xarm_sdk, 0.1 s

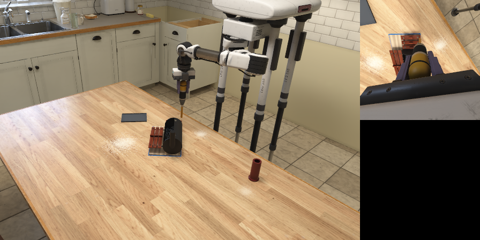R 565 -56 233, 0 0 -100, -86 51 0, 36. Base. Camera 1571 998 891, -60 -63 -50, -74 67 4
arm.set_servo_cartesian([564.7, -55.8, 232.7, -179.8, 0.1, -120.7])
arm.set_gripper_position(276)
base.move(0.0, 0.0, 0.0)

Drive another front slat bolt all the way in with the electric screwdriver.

arm.set_servo_cartesian([564.1, -55.1, 222.7, -179.9, 0.1, -120.7])
arm.set_gripper_position(0)
